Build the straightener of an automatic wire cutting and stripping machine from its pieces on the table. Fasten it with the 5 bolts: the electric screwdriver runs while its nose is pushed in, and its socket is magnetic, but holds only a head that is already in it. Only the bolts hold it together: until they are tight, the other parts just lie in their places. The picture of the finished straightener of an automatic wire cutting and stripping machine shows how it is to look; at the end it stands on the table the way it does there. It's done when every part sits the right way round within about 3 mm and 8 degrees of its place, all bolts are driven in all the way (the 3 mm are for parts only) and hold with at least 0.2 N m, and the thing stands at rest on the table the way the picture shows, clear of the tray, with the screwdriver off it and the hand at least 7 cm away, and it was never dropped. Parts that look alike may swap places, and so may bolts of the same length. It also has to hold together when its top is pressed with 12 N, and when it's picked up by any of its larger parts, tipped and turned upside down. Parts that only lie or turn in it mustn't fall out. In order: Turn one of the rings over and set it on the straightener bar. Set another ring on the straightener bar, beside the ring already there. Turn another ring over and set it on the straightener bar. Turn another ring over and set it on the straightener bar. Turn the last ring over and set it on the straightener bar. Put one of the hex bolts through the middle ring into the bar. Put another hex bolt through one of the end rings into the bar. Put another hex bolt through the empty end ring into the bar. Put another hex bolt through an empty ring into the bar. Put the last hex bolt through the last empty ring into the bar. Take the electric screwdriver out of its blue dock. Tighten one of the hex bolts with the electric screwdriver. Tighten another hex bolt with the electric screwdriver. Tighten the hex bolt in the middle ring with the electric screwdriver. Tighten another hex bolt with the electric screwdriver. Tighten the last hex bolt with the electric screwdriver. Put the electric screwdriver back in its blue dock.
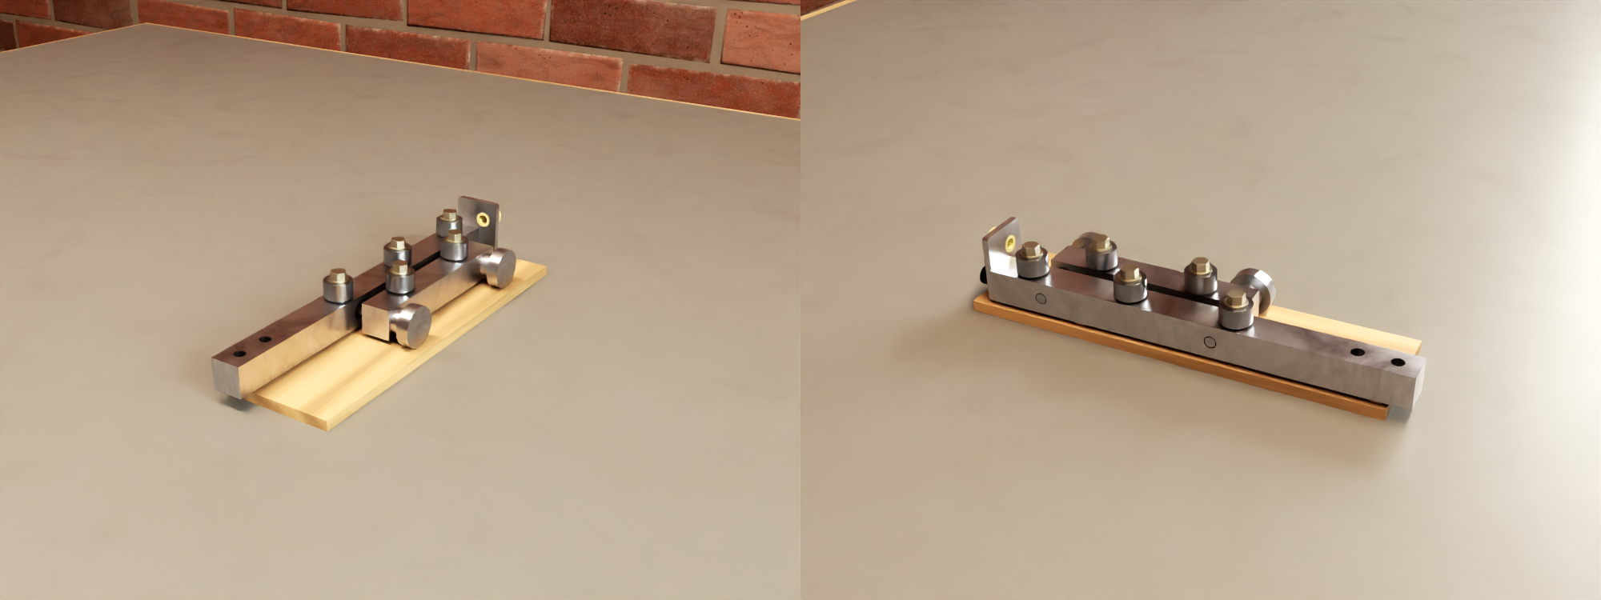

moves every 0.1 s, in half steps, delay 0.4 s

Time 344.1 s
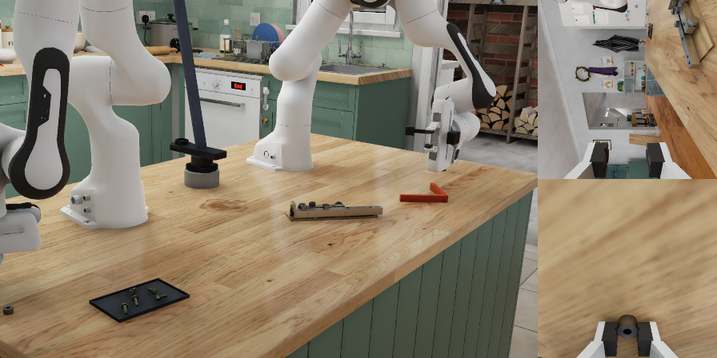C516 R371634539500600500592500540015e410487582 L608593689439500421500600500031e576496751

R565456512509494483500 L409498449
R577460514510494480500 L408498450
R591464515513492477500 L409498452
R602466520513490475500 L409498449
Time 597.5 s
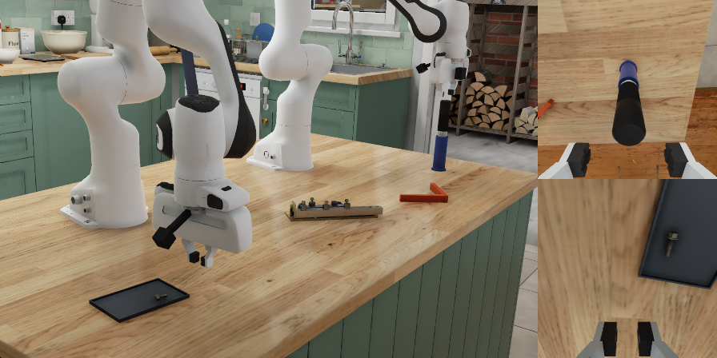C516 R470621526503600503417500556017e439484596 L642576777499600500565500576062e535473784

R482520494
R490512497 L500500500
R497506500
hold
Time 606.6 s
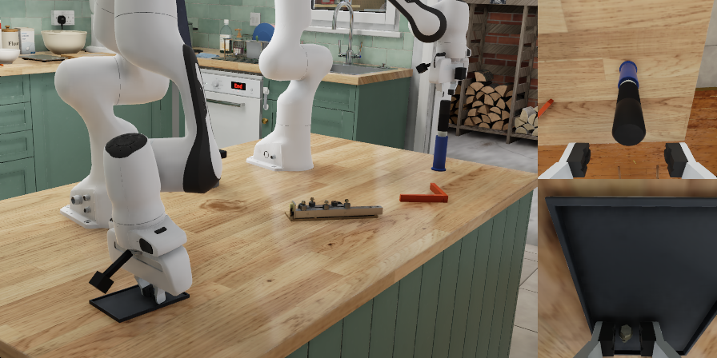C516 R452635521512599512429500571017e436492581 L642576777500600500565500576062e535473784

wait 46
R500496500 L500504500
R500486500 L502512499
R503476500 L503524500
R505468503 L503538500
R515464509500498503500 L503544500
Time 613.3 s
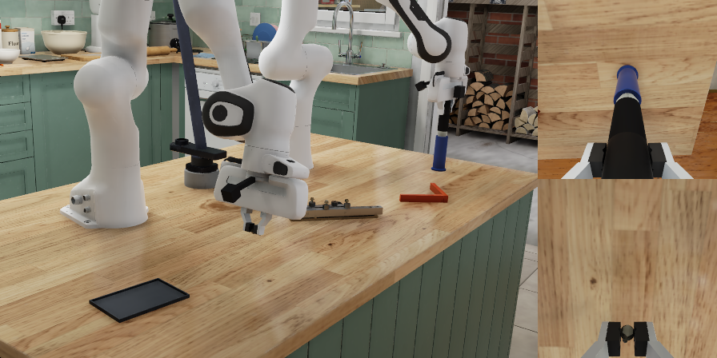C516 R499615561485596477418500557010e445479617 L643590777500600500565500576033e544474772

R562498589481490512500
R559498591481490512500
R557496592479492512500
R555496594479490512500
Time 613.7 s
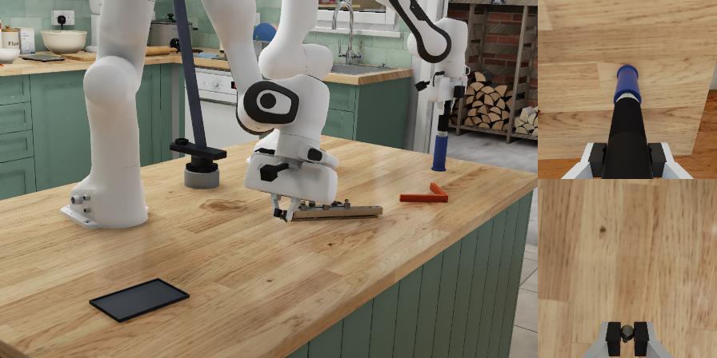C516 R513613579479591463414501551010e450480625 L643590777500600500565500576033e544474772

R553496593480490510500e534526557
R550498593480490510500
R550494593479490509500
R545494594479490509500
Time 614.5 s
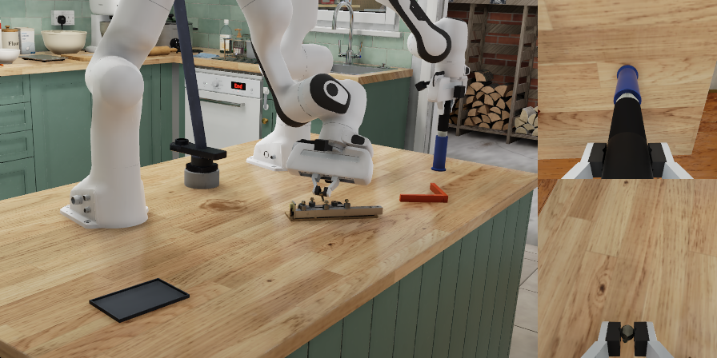C516 R534612616473573438408500540010e462489643 L643590777500600500565500576033e544474772

R530510593479492506500
R523516581484494505500e520558555
R514520560490496503500
R507522538
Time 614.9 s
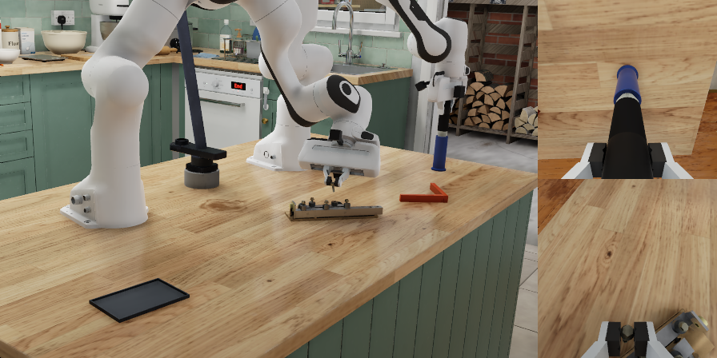C516 R543612639474559424406500533010e469501658 L643590777500600500565500576033e544474772

R504518518
R501514507
R501506502
hold
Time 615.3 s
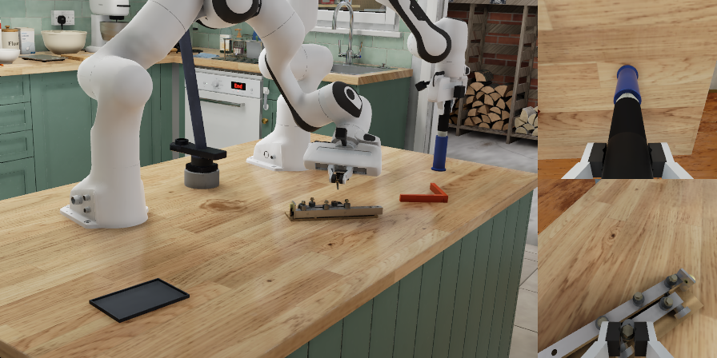C516 R546615652474552419405500530010e472510666 L643590777500600500565500576033e544474772

hold
hold
hold
R500500500
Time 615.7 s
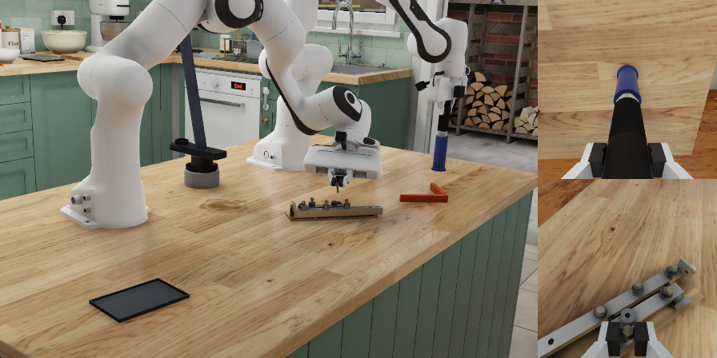C516 R546617654475552419405500530010e473512667 L643590777500600500565500576033e544474772

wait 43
R499500496500500503500
R496500488501500504500
R493504478502500509500
R491506472503500513500
R492510476504500512500
R496510488502500506500
R499510496
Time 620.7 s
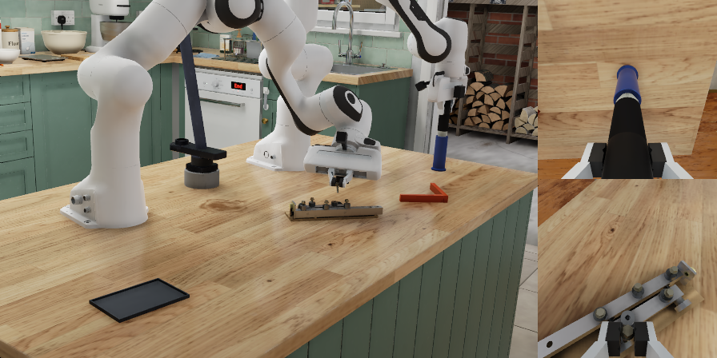C516 R546617652473552419405498530010e474512666 L643590777500600500565500576033e544474772

R500512500
R500512500
R498510501
R499506498
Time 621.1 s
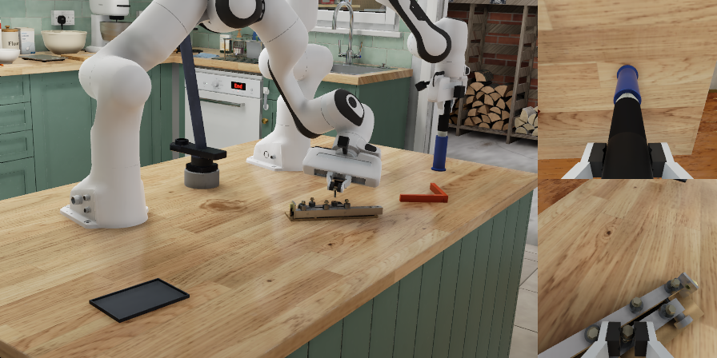C516 R544619648470552420405491530010e475512664 L643590777500600500565500576033e544474772

R502504496
R501502494
R498502497
R497500500494500502500
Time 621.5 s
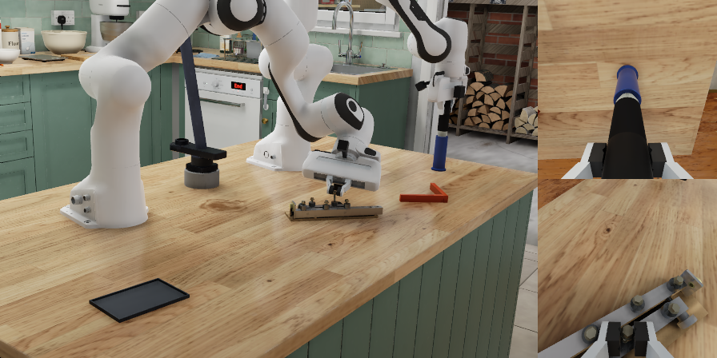C516 R544622648470551420405491530010e475514665 L643590777500600500565500576033e544474772

R501500504485498507500
R502500506482498506500
R501502504488498504500
hold
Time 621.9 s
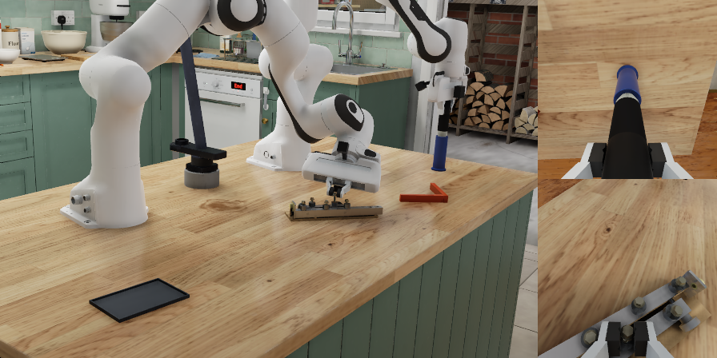C516 R544622647470552420405491530010e475514665 L643590777500600500565500576033e544474772

R500500500
hold
R500500500497500500500
R500502503488500504500
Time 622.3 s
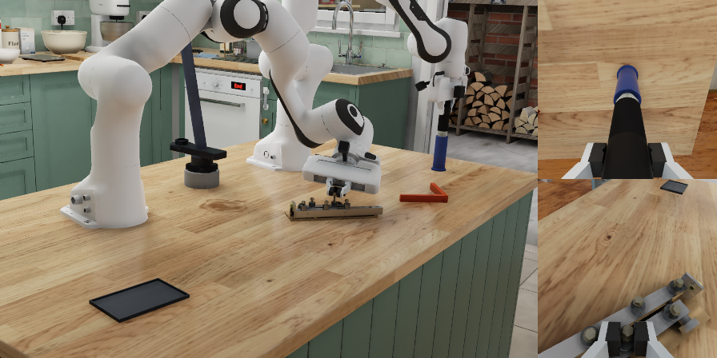C516 R544622648469542415405490530010e477519668 L643590777500600500565500576033e544474772

R501506504482498506500
R500508503485498504500
R500506500
R500504500
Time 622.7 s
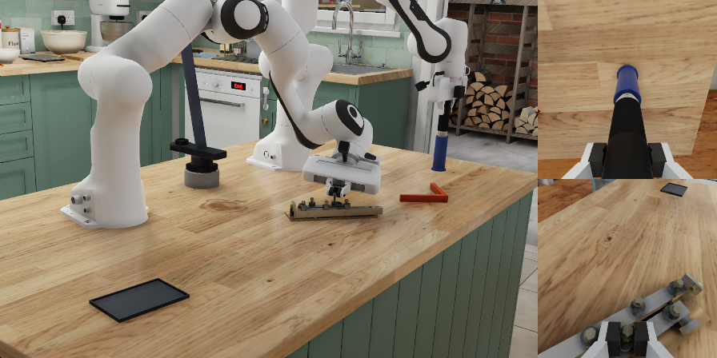C516 R544622648469539414405491530010e477520669 L643590777500600500565500576033e544474772

R498506501
hold
R500502500
hold
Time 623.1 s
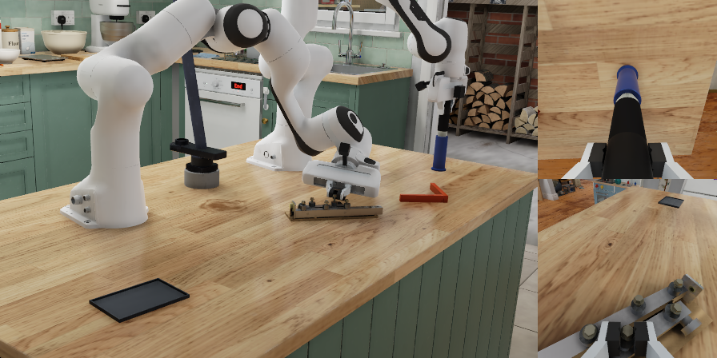C516 R544624649469533411405491530010e478524671 L643590777500600500565500576033e544474772

hold
hold
hold
hold
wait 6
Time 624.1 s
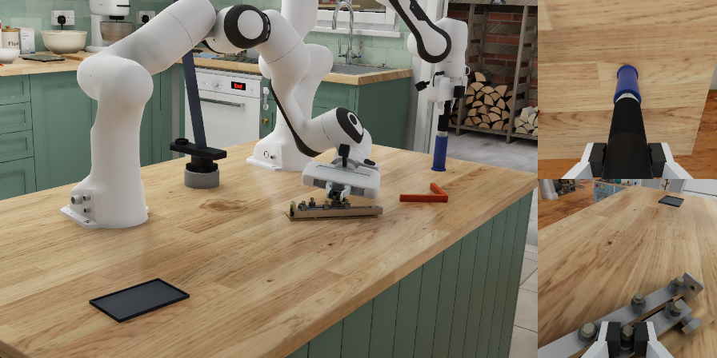C516 R544624649469533411405491530010e478525671 L643590777500600500565500576033e544474772

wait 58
R500500500500500500514
R500500500500500500506
hold
hold
hold
R500492500
R501484502 L500498500
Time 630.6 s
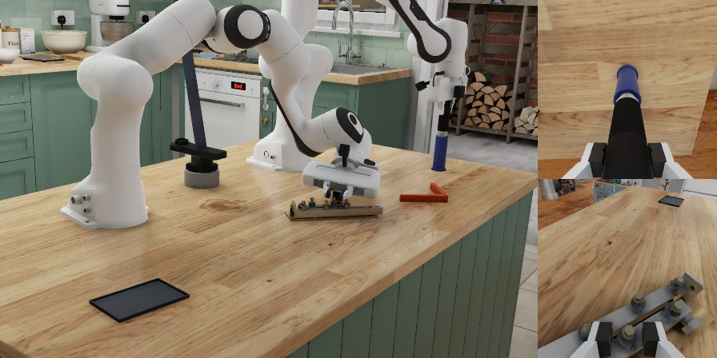C516 R544624649469533411405491530019e478525671 L643590777500600500565500576033e544474772

R501478502503500500500 L500490500
R500478500506500498500 L500478500
R500480500513502495500 L500456500
R498486501521502491500 L500434500
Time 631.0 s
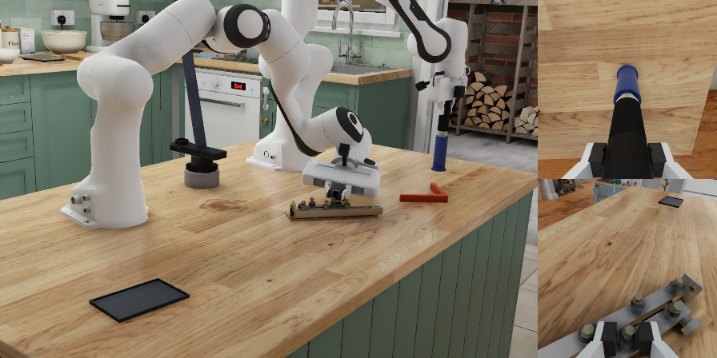C516 R544622649469533411405491530016e477524671 L643590777500600500565500576033e544474772

R498488501527500489500 L501422502
R498488501533500487483 L501420502e459500558
R497486500537498486500 L501422502
R496486498537496486500 L501424502
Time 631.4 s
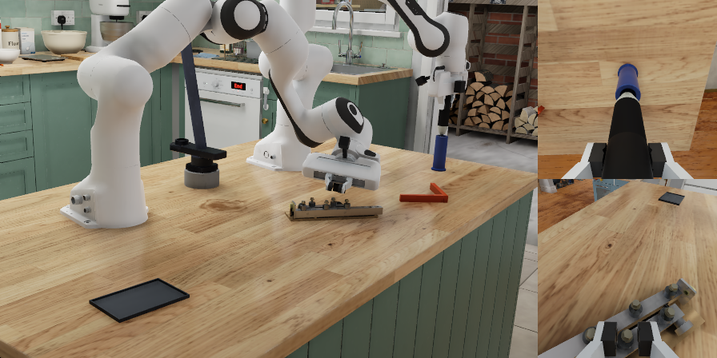C516 R544619649470542414405492530016e475517668 L643582777500600500565500576033e539473779

R494486499539494488500 L499438498
R493486501537492489500 L498452494
R493486498537490489500 L490466480
R492486499535486490500 L478474462500504500500
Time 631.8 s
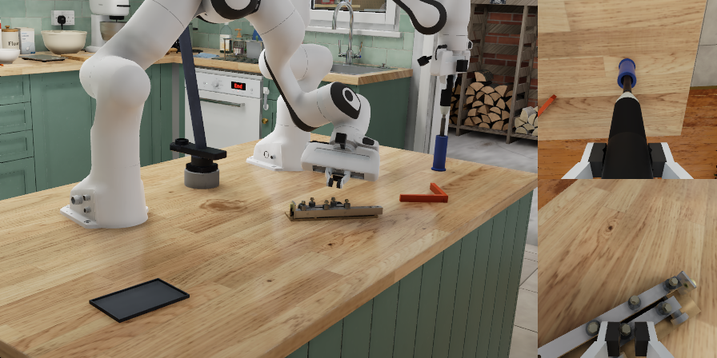C516 R544616649475561425404493526004e472507662 L643568778500600500565500576033e533473788

R490484497535482493500 L462484441500508500500
R487484500533480494500 L452488429500512500500
R488484497532478495500 L445490416498514501500e472508529
R486484495530474497500 L441492412498514501500
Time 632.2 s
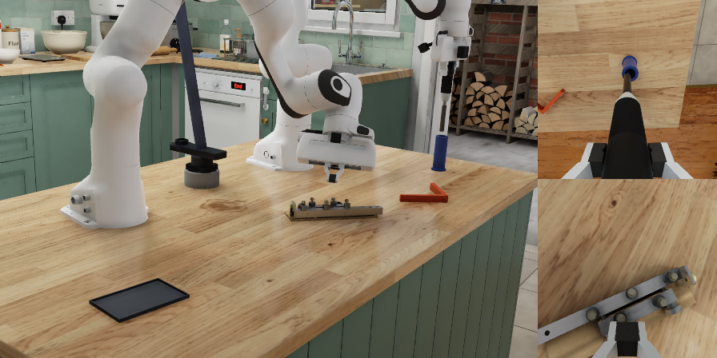C516 R542613649487582444401496516000e463492650 L640558774500600500565500576033e527474793

R483486495527470499500 L440494407498514501500
R481488495523468500500 L440496407500514500500
R481490495518466501500 L439496408500516500500
R479490493514466502500 L436496408498516501500
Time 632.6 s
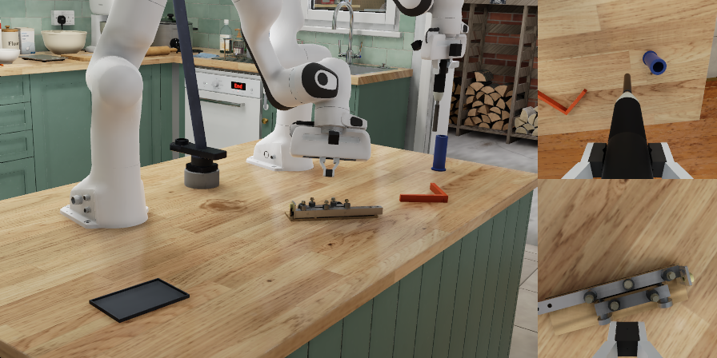C516 R540610649497592461400497501000e457486644 L631557759500600500571500570033e522475797

R477492493510464503500 L436496408498516501500e501502507
R475494494506462501500 L437496407498514501500
R474498493502462499500 L440498407498514501500
R475500491499462498500 L441498409500514500500
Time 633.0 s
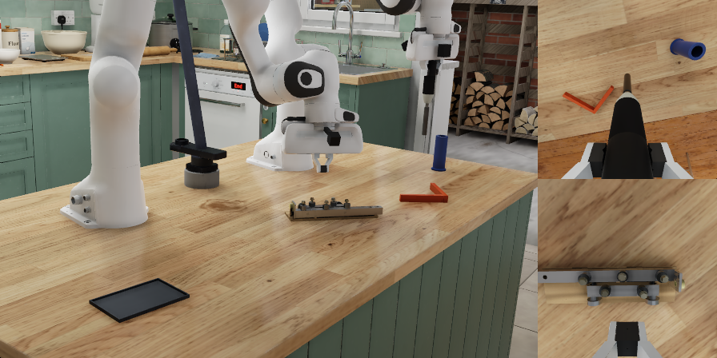C516 R535607648506597476404499473000e448480638 L616556738500600500579500561033e517476800

R477502490495464497500 L440496410500516500500
R478504492491464495500 L438496411498516501500
R479508493487466490500 L439496413498514501500e520494480
R481510495487468487500 L439498413498514501500
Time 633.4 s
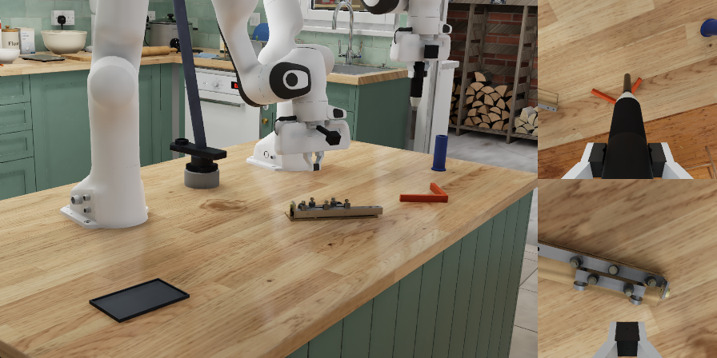C516 R530607646513597480415500447000e443477635 L603556719500600500585500553033e519476799

R481512495485470484500 L438502411500516500500
R483512495484472480500 L438504411500516500500
R486516495483474478500 L441506412498514501500
R488516494483476478500 L443504410498514501500
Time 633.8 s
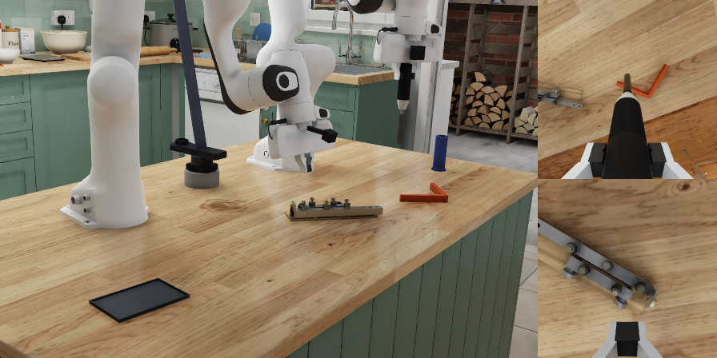C516 R526608645523595477430500429000e441477634 L592555703500600500589500545033e521475796

R488516494482480474500 L443508410500514500500
R489514493482482471500 L441512409500514500500
R493514495481484469500 L441516409498516501500
R495512497483488468500 L440518410498516501500
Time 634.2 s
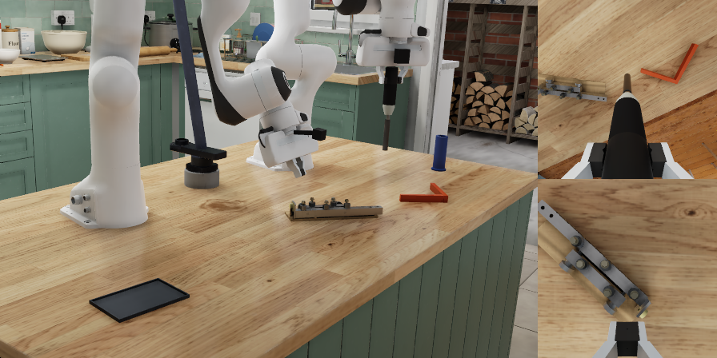C516 R522611644544586473447500415000e442477634 L578557682500600501594500533033e525472784

R496510498483490465500 L443522415497514500500
R496512498483492465500 L446526418499514498500
R496512498483494465500e521514537 L455532429500512500500
R496512498483496465500 L462536441498510501500
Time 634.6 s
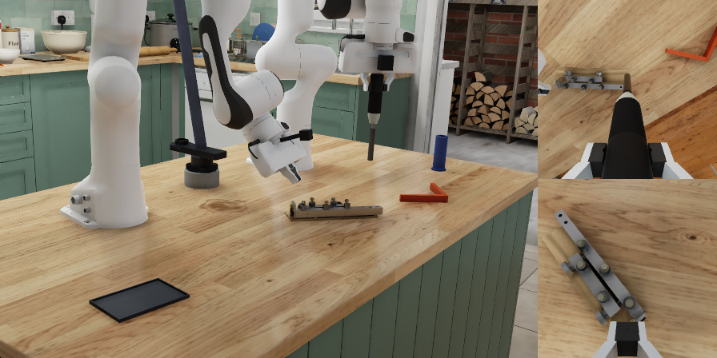C516 R521613643563572470456500410000e443477636 L567560665499600501597500524033e527471774

R496510501484498470500 L472536458498506501500
R494510499489500476500 L482534471499504498500
R496512498492500483500 L492528483
R499518498494500489500 L498520494
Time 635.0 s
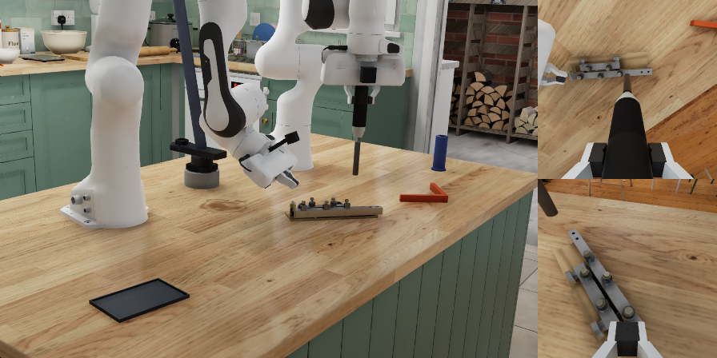C516 R520616642582548467462501407000e447480644 L555567648500600501599500514033e527473756

R500520500 L502510499
R500518500
R500512500
R500508500
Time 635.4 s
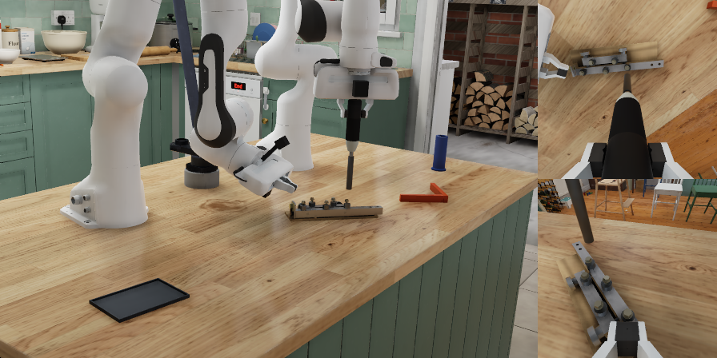C516 R519619642587535465463501407000e453485649 L552573644500600501599500512033e527475751

R500504500
R500504500
R500504500
R500504500
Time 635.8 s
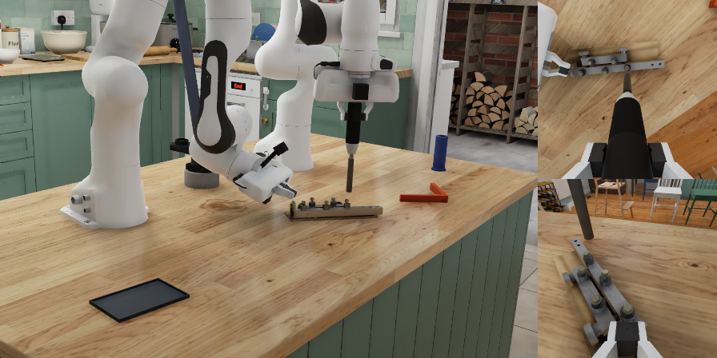C516 R519622642587534465462500407000e456487651 L553574644500600500599500512033e527475750

R502504499
R502504499
R502504499
hold
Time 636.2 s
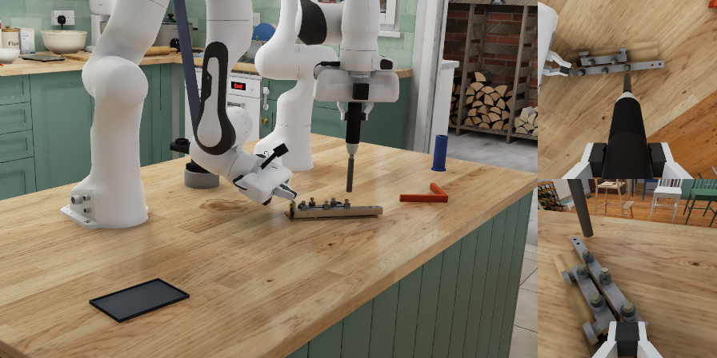C516 R519623642587534465462500407000e457488652 L553574644500600500599500513033e527475750

R499506498
hold
hold
hold
hold
